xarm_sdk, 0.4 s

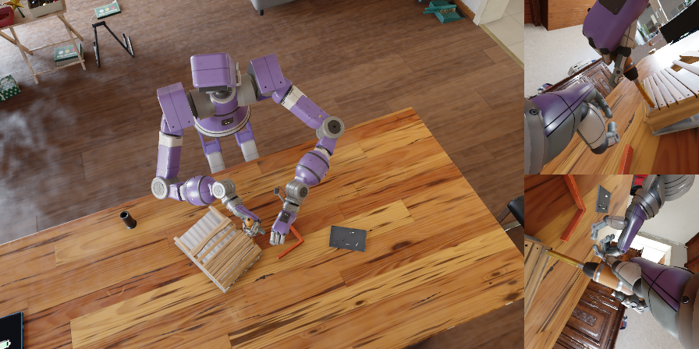R 595 -92 965, 85 -38 -36, 38 92 -7, 0, tips 66 96 79, 21 31 75, 5 28 62, -11 27 54. L 588 11 866, 32 -32 -89, -63 63 -45, 2, tips 18 -34 107, 18 -60 108, 7 -43 74, -10 -40 66. Base. Camera 1222 -160 2397, -52 12 -84, 34 94 -7
right.set_servo_cartesian([595.0, -91.5, 964.9, -169.7, 68.5, 167.3])
right.set_gripper_position(0)
right.move_thumb(65.7, 95.7, 78.6)
right.move_index(21.3, 31.3, 75.2)
right.move_middle(5.3, 28.0, 61.8)
right.move_ring(-11.3, 27.2, 54.4)
left.set_servo_cartesian([588.4, 10.8, 866.0, -153.1, 0.0, -134.7])
left.set_gripper_position(19)
left.move_thumb(17.9, -34.4, 106.8)
left.move_index(18.3, -59.8, 107.9)
left.move_middle(6.7, -43.2, 74.0)
left.move_ring(-9.9, -39.9, 65.9)
base.move(0.0, 0.0, 0.0)

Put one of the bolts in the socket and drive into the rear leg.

right.set_servo_cartesian([589.5, -93.6, 966.1, -176.3, 69.2, 161.1])
right.move_thumb(64.4, 95.5, 79.9)
right.move_index(20.9, 31.5, 69.4)
right.move_middle(5.7, 30.2, 59.1)
right.move_ring(-11.5, 29.7, 50.2)
left.set_servo_cartesian([588.4, 10.7, 865.8, -153.1, -0.1, -134.7])
left.set_gripper_position(18)
left.move_thumb(18.0, -34.9, 106.5)
left.move_index(18.3, -59.2, 108.0)
left.move_middle(6.7, -43.3, 74.1)
left.move_ring(-9.9, -39.9, 65.7)
